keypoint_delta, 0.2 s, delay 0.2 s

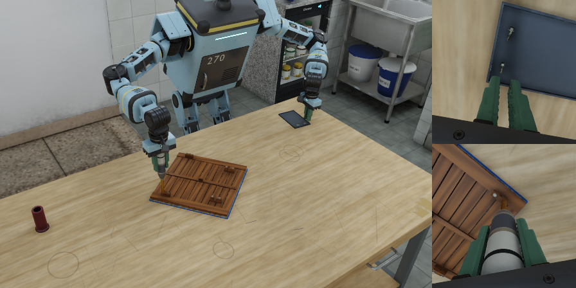R -179 982 1261, 1 100 0, -82 1 -57, 31. L 487 1112 1847, 0 100 0, -45 0 89, 12. Base. Camera 1143, 1 57 82, 100 -3 0

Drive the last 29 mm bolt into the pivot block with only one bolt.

R500504500474501484523500518 L500500500 B500500500
